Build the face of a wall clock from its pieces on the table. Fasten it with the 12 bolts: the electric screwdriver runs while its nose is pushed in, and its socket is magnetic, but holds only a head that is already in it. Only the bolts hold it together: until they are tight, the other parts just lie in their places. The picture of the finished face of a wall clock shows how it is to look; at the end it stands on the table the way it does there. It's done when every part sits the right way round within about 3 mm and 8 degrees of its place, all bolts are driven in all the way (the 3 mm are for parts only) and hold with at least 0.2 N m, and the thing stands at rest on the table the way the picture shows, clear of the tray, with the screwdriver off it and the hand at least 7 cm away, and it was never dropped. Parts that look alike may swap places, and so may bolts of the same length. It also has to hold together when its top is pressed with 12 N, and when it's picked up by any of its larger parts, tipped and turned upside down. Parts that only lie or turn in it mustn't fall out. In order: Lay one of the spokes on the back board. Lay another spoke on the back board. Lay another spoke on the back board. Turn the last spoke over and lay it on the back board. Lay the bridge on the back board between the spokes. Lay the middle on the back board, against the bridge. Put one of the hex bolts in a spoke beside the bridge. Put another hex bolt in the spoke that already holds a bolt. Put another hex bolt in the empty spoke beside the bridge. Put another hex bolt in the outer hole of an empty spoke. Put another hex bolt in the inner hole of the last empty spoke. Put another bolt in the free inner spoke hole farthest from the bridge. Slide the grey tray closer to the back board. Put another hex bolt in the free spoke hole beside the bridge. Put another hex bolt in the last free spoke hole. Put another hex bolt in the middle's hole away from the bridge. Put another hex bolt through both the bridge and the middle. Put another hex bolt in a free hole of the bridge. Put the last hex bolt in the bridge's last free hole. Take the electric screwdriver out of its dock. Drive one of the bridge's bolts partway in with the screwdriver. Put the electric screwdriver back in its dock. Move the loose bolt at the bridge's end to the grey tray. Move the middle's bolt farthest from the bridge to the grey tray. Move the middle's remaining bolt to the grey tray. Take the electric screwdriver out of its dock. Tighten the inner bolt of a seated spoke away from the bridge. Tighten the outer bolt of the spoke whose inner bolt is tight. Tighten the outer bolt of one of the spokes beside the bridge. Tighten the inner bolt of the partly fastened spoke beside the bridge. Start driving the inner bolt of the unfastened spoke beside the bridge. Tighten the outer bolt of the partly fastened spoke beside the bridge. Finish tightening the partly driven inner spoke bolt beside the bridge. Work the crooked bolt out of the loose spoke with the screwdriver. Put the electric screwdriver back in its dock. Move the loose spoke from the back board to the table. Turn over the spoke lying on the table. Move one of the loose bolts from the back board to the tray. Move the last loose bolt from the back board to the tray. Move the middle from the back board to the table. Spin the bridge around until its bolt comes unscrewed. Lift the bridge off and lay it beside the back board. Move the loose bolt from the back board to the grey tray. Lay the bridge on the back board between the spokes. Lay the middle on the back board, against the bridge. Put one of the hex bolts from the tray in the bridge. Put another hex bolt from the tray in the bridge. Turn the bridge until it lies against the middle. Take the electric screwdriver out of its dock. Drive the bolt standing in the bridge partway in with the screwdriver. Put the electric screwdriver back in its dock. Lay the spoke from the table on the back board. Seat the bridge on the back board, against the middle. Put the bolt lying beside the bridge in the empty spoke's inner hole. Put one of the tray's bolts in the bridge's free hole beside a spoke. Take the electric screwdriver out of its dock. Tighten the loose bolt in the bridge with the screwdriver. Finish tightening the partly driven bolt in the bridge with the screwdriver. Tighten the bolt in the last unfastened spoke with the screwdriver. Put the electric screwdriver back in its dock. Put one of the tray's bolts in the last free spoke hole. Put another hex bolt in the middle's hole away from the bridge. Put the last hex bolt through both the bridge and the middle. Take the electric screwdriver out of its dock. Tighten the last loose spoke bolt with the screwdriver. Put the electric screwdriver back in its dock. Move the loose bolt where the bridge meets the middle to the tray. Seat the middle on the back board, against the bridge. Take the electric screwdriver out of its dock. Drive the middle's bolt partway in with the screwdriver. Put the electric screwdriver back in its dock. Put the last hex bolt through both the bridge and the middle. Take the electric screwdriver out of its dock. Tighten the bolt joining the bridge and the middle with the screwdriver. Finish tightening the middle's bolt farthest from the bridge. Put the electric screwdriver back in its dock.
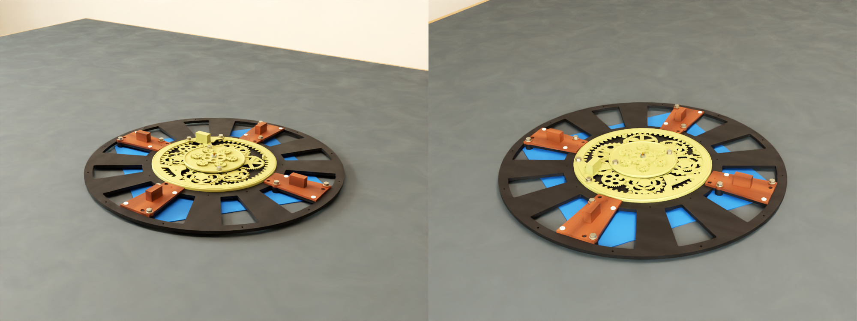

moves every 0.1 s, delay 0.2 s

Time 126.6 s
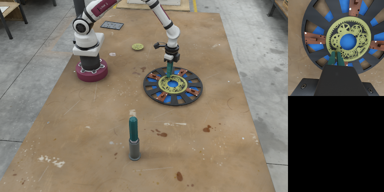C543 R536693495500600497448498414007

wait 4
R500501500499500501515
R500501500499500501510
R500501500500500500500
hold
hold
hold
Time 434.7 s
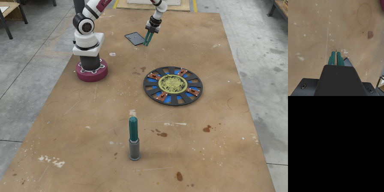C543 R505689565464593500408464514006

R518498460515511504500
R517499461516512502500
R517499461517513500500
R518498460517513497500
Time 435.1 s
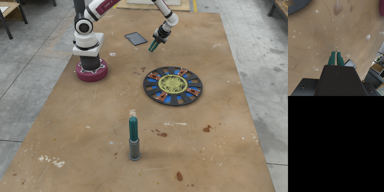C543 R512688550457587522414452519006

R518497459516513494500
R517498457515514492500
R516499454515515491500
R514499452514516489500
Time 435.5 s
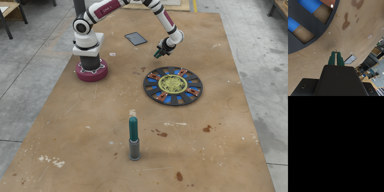C543 R520687531467577554417448523006

R513498449512516486500
R511497447510517485500
R509497445508517485500
R507498444506517484500
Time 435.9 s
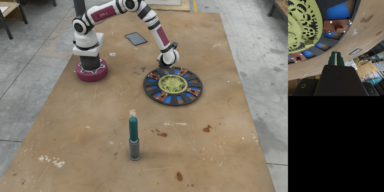C543 R526686514489568573416454530006

R504499443504517483500
R501498443502517483500
R498499444501517484500
R496499443499518484500
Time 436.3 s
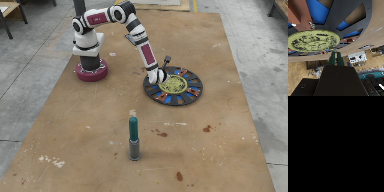C543 R529685491522557579417469546006

R493500445498518485500
R490500448497517486500
R490504458496513489500
R493511472497508494500
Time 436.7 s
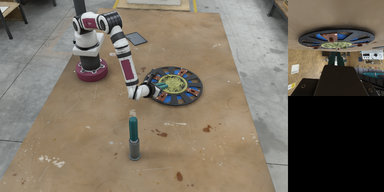C543 R528685464557545568427490568006

R496514486499504497500
R499512496499502499500
R500507500
hold
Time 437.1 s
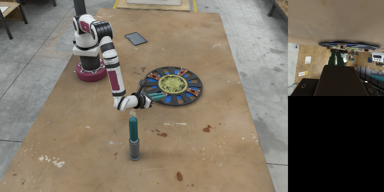C543 R525689451571539559436500577006

R500501501
hold
hold
hold
hold
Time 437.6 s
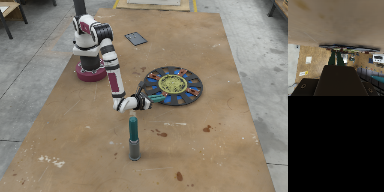C543 R525690452571540558437500578006

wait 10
R500501499501501500500
R501503498501503501500
R501504498501503501500
hold
R500500500500501500500
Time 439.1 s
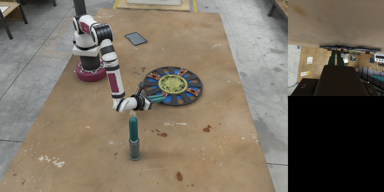C543 R525691451572540557438499579006

hold
hold
hold
hold
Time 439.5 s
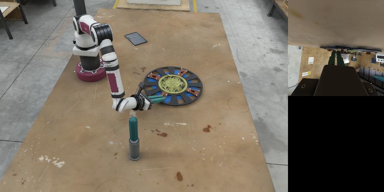C543 R525691451573540556440499580006

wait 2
R500501500
R500502500
R500503500
R500503500
R500503500
R500502500
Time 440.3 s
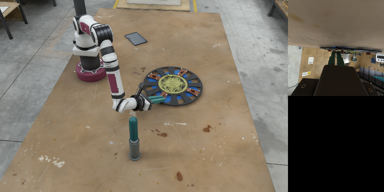C543 R525692451573540556440499580006

R500502500
hold
hold
hold
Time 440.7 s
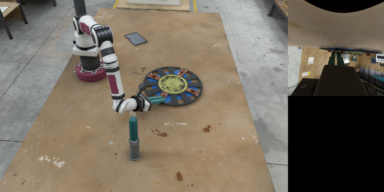C543 R525693451573540556440499580006

hold
hold
hold
hold
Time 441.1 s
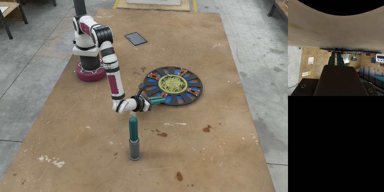C543 R525693451573540556440499580006

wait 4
R500501500500500500509
hold
R500500500
hold
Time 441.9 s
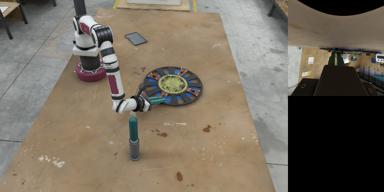C543 R525693451573540556440499580006

R500500500500500500514
R500500500500500500504
R500500500500500500497
hold
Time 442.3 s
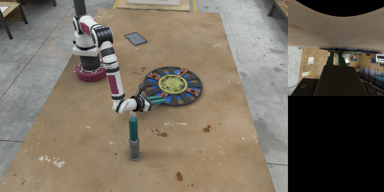C543 R525693451573540556440499580020

hold
R500500500500500500497
R500499500
R500497500
R500495500
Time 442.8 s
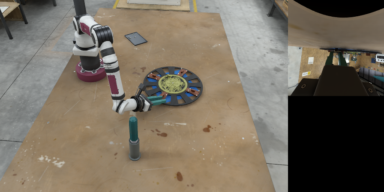C543 R525693451573540556440499580017

R500492500500500500497
R500492500
R500495500
hold
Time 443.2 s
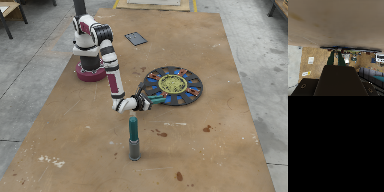C543 R525691451573540556440499580011

hold
hold
R500500500500500500503
hold
R500500500500500500497
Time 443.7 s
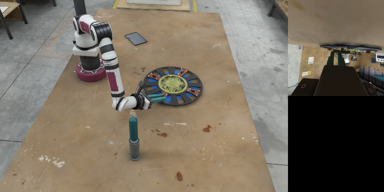C543 R525690451573540556440499580011

hold
hold
R500500500500500500509
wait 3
R500500500500500500497
hold
hold
R500500500500500500496
hold
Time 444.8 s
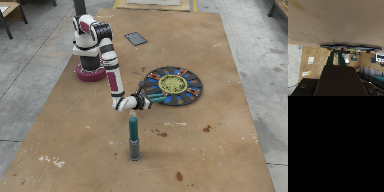C543 R525690451573540556440499580013

R500500500500500500503
hold
hold
hold
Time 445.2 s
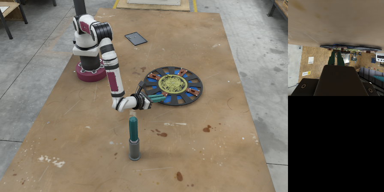C543 R525690451573540556440499580007

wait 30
R501496502500499500500
R503492506499497501500
R507491519497492502500
R511493533495486503500
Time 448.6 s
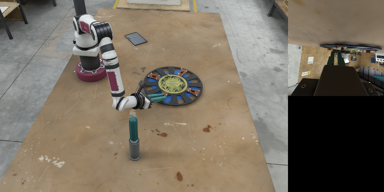C543 R525689451573540556439499579010

R512496544494481503500
R511499551493477503500
R509502557492475503500
R507502559492474503500
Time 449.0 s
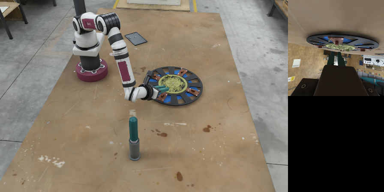C543 R529686463560546565426501568010

R503502560491473502500
R500501559491472501500
R498502558490472501500
R497502557489471500500
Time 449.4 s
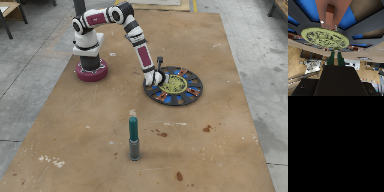C543 R532687487532557575407505536010

R494502556489470499500
R491502554490470498500
R488503552490470497500
R487503549489470496500
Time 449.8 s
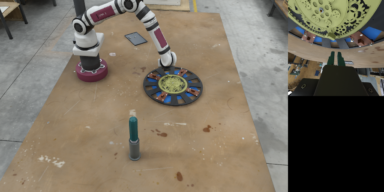C543 R530688513497571571401507489010

R487502547489469495500
R488501545490470494500
R487500545491470493500
R486500545492470492500
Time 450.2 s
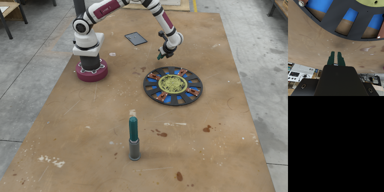C543 R524689533475582552416508447010

R485500545493470491500
R485500545493470490500
R484500545494471490500
R484500545495471489500
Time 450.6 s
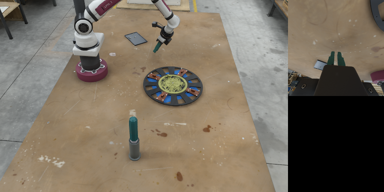C543 R519689552468590528447508415010

R482500546496471489500
R479500548497471489500
R477500548498472489500
R476500548499472488500
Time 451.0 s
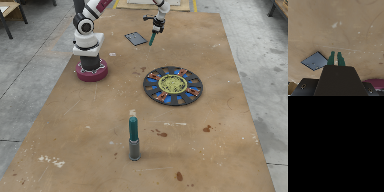C543 R511689571475597508488505401010

R474499548500473489500
R472499547501474489500
R472501543502476490500
R474504538502480492500
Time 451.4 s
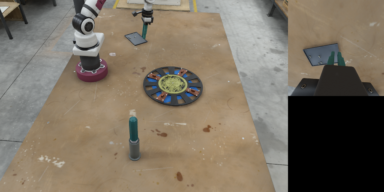C543 R501689591491600499529501404010

R481507525502486495500
R489508513501493498500
R496506504
R499502501501500500500
